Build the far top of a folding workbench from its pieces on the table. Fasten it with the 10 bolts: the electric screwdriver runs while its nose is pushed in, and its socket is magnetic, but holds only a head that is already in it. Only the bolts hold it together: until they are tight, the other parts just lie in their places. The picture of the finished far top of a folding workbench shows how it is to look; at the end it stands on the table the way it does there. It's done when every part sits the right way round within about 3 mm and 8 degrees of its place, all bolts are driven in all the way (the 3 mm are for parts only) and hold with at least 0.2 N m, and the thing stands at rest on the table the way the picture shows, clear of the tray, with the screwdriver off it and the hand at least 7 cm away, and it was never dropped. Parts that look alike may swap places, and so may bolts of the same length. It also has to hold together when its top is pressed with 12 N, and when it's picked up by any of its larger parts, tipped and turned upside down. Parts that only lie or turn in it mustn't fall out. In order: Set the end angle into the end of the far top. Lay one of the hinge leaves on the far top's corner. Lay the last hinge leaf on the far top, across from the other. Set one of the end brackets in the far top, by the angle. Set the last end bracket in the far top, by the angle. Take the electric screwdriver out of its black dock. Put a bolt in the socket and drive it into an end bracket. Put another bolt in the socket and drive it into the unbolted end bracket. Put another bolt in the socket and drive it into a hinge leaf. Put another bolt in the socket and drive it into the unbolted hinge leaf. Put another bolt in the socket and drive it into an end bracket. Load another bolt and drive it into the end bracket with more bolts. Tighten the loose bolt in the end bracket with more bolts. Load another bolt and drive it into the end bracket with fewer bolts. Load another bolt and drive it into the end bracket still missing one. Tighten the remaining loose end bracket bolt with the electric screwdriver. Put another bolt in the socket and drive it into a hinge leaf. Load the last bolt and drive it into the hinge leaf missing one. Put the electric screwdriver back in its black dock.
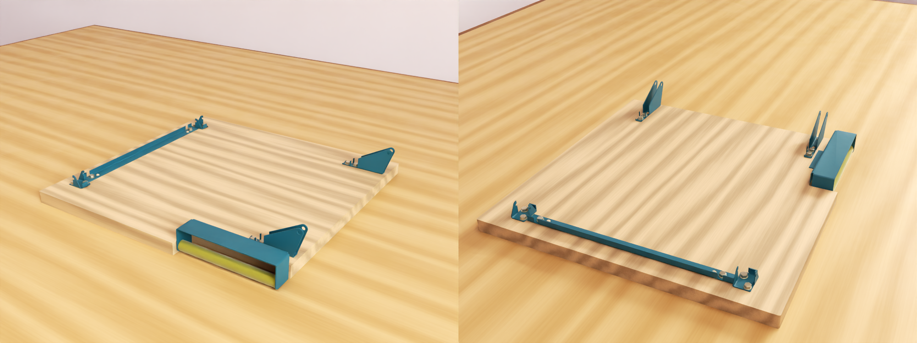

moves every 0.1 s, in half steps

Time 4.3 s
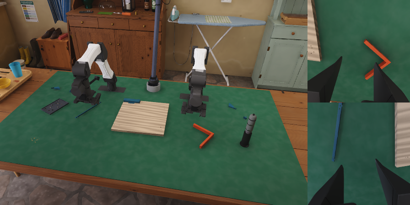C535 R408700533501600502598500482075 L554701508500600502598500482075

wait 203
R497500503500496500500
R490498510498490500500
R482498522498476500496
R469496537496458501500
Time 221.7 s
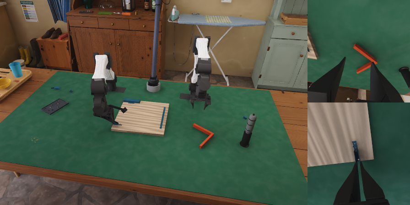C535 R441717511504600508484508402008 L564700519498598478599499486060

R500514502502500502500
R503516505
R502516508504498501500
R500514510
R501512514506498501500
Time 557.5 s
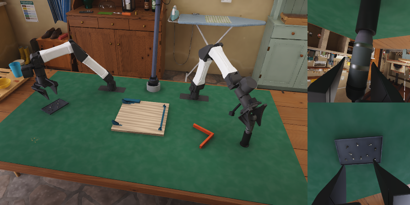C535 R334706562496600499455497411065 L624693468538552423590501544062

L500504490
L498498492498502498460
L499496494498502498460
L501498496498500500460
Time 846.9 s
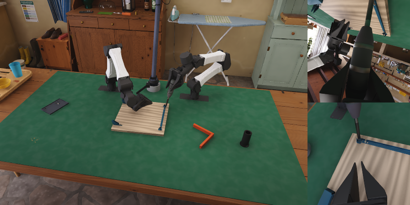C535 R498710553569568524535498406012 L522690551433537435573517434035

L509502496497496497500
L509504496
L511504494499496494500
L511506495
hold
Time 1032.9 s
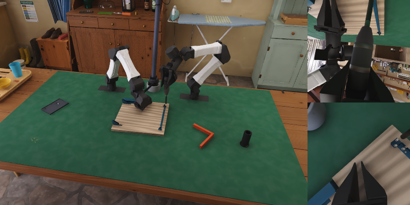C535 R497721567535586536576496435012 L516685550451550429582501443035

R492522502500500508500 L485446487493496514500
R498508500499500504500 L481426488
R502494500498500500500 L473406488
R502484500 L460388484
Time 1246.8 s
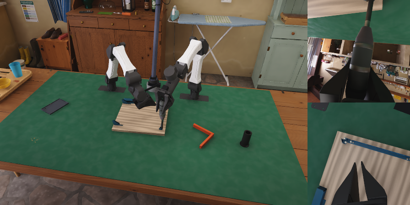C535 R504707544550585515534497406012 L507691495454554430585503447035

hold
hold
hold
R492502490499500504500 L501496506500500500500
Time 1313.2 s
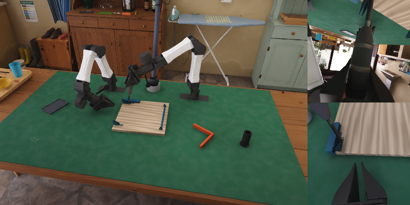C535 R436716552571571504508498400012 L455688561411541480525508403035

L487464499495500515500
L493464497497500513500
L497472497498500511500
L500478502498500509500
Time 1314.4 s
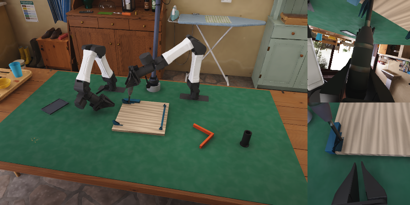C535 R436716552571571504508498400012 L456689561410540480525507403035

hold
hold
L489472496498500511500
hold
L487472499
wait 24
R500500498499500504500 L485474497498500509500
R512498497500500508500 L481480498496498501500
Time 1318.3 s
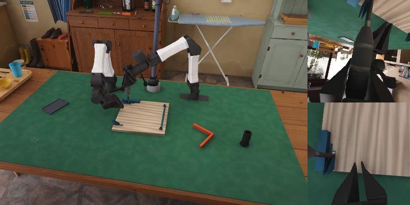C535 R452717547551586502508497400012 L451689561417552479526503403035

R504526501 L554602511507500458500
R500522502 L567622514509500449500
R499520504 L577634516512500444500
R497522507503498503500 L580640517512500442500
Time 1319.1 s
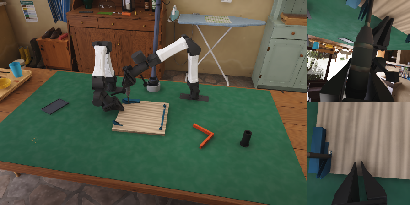C535 R452722547550587502508498400012 L451691561418553479526502403035

R483540516508498517500 L582642517
hold
L582642517
L582644517
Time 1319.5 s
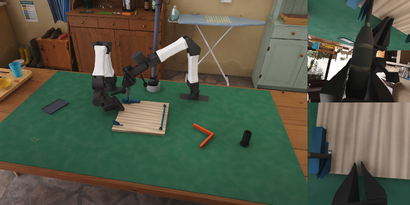C535 R452722547550587502508498400012 L451691561418553479526502403035

L582644519512500442500
hold
hold
hold
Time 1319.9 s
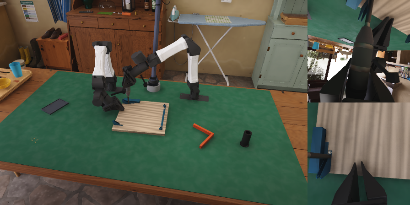C535 R452722547550587502508498400012 L451691561418553479526502403035

hold
hold
hold
hold
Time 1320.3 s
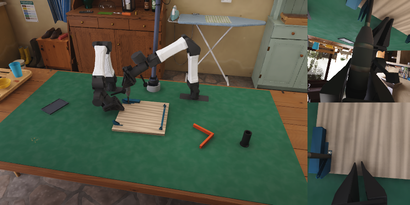C535 R452722547550587502508498400012 L451692561418553479526502403035

hold
hold
hold
hold
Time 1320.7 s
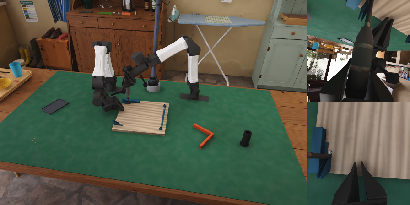C535 R452722547550587502508498400012 L451692561418553479526503404035

hold
L582640519512502442500
hold
hold
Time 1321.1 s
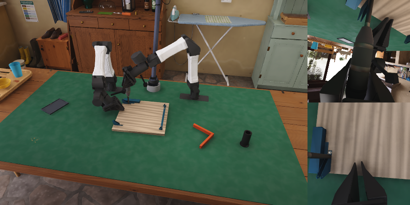C535 R452722547550587502508498400012 L451692561418553479527503404035

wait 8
L567610514509502455500
L541564507507502474500
L517520504502500489500
L498482502499498504500
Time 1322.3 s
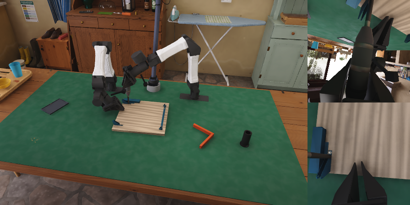C535 R452722547550587502508498400012 L451690561417552479527504404035

L485454495495494515500
L476430493493492524500
L471412490492490530500
L467398489491488535500
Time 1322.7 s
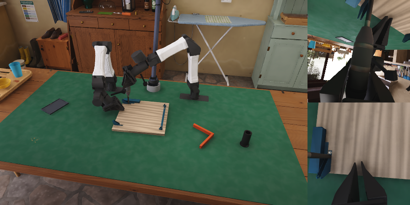C535 R452722547550587502508498400012 L451689561418551475531504405035

L467392489492490537500
L467388489
L467388489491496535500
L470390492492498530500
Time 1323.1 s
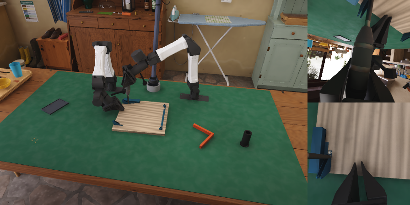C535 R452722547550587502508498400012 L451688560419551472534503406035

L477398489493496526500
L483408487495496522500
L485416489
L486424491495498522500
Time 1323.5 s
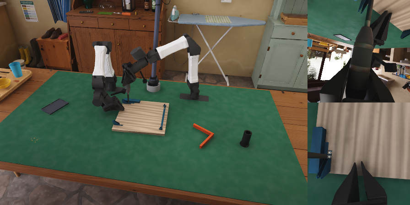C535 R452722547550587502508498400012 L452685560419552472535503406035

L481428490
hold
hold
L481436490
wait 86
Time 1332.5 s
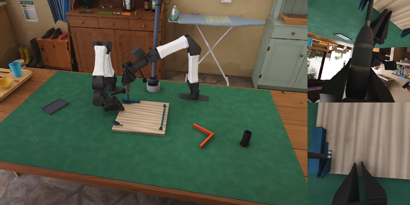C535 R452722547550587502508498400012 L451684560419552472535503406035

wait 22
R485536514507498515500 L482434492
R492522508504498509500 L482426492
R498508502503500503500 L483412489
R502496500500500500500 L488388482496490521500
R503486497498500498500 L498366472496478521500
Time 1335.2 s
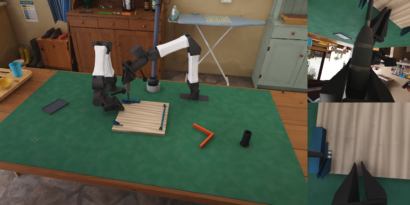C535 R452721547551586502508498400012 L452681559420552471536503407035

R503478495 L513354456498462519500
R501466494496498499500 L529352445498448517500
R490454492492494502500 L546350439498440517500
R475448489487488505500 L559352440496438517500
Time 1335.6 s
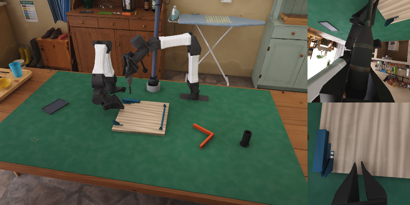C535 R452717547551586501509496400012 L458665552431554451559503419035

R448460485475474509500 L566362447494440518500
R422476480464460514500 L565376453491446516500
R397486480457446520500 L557398463491456516500
R383494481454438524500 L539418473493470516500
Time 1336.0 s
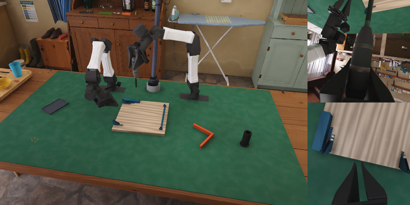C535 R440712544545589495530480407012 L471650544449552431581501441035

R376498486457438526500 L519440484493482516500
R372502493461438527500
R370500498467440528500
R369500502472440529500
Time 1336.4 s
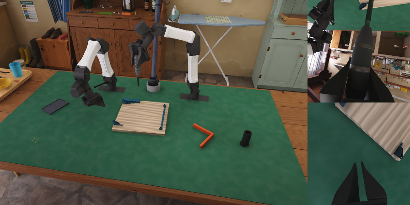C535 R419712542533593487565467432012 L473647543453551428584501446035

R370498506476442530500
R370500512480442529500
R372500514484444528500
R373500518488444527500
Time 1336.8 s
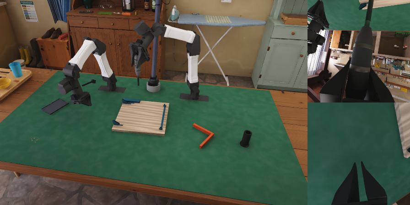C535 R397711543522596484589473463012 L473647543453551428584501446035

R373498520490444527500
R372498524493444526500
R373498528497446525500
R376500533501446522500
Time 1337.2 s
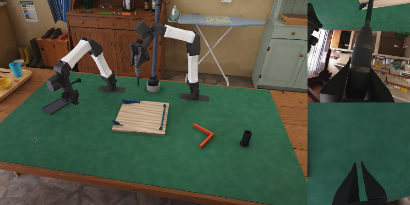C535 R375711547512598484599488496012 L473647543453551428584501446035

R377500537503446522500
R376498540504444520500
R376498543506444519500
R379496547508442519500
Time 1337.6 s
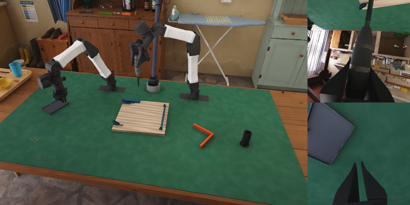C535 R354711553504599489596500529012 L473647543453551428584501446035

R384498552512442516500
R389500553513442513500
R397506553513446512500
R413514550512452508504
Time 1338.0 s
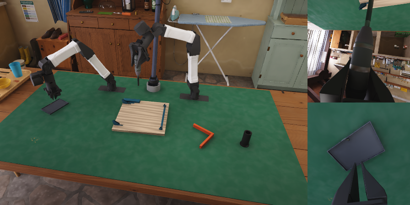C535 R334711562497600495580506560012 L473647543453551428584501446035

R441530538509466504500
R462544525507478503500
R482542512
R493534508
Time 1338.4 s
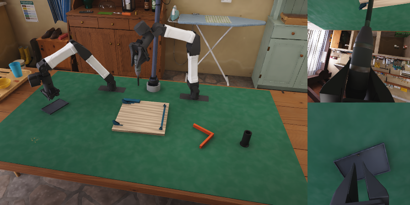C535 R326716567495600499569505572016 L473647543453551428584501446035

hold
R499512504502500500505
hold
R499508504502500498496
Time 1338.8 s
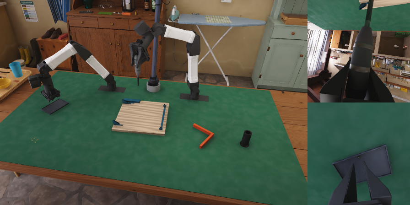C535 R326718567494600499569505573021 L473647543453551428584501446035

hold
hold
hold
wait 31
R498506502500492500500
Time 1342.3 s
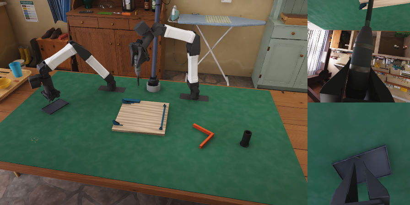C535 R326718567495600499569504573018 L473647543453551428584501446035

R497510505500480500500
R497516505500474500500
R497518507500476502500
R497518503498482502500
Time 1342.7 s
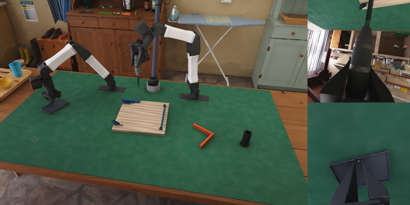C535 R326721568495600499559504580018 L473647543453551428584501446035

R498520502500490500500
R498514502
hold
R500508502500500500483
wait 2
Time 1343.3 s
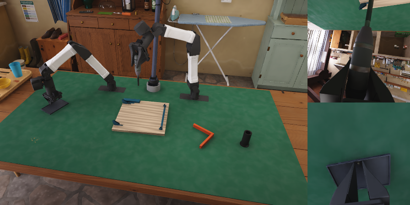C535 R326723568495600499556504583017 L473647543453551428584501446035

hold
hold
hold
hold
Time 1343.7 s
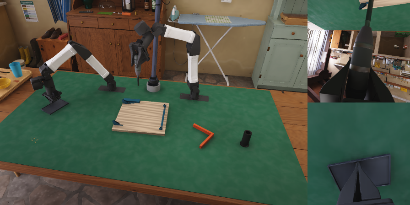C535 R325723568494600499556504583000 L473647543453551428584501446035

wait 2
R504502499
R505490495498500498500
R515486493
R526484488
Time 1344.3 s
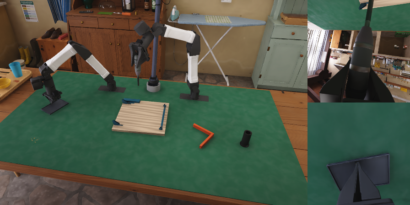C535 R327722567496600499556504583000 L473647543453551428584501446035

R541486483
R555492480
R549500481
R532508489
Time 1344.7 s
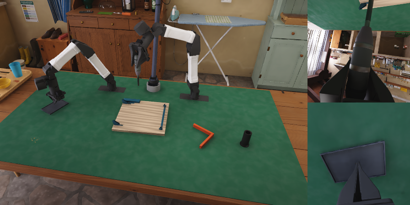C535 R334721565495600498556504583000 L473647543453551428584501446035

R517514494
R508518498500500498500
R504514499
R503510497500500498518
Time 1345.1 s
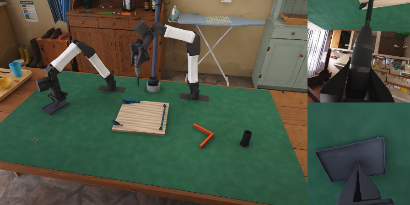C535 R336723564495600498556504583000 L473647543453551428584501446035

hold
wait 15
R504508499
R502496500500500500500
R498484500500504500500
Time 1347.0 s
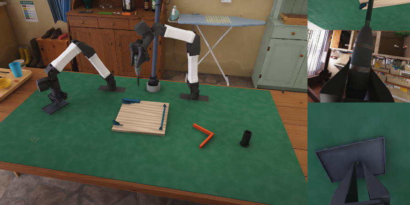C535 R336723564495600498556504583018 L473647543453551428584501446035

R495480505500516500500
R493480506500532500503
R492486510498554498500
R491492514498572498494
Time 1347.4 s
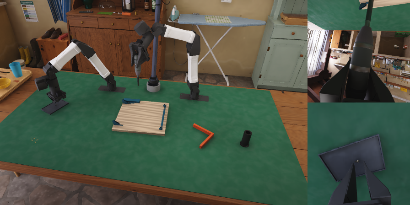C535 R335720565495600498569504572021 L473647543453551428584501446035

R493496516498584498500
R497498513498588498500
R498500509498588498500
R499500504496588499500
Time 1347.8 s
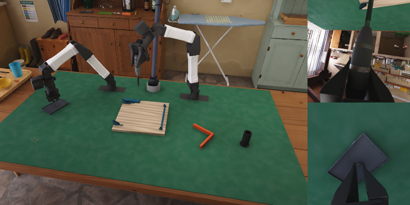C535 R334719567495600499596505529015 L473647543453551428584501446035

R500500500496590499500
R499500496498590498497
R500500492497590497507
R499500488497590497500
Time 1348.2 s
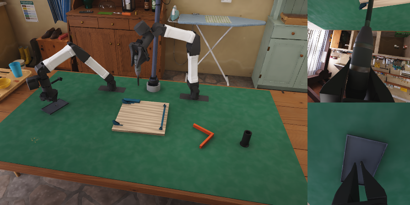C535 R334719567496600499597504477012 L473647543453551428584501446035

R499500486496590499500
R499502484498584498500
R499502486498568498500
R497502488498550498500
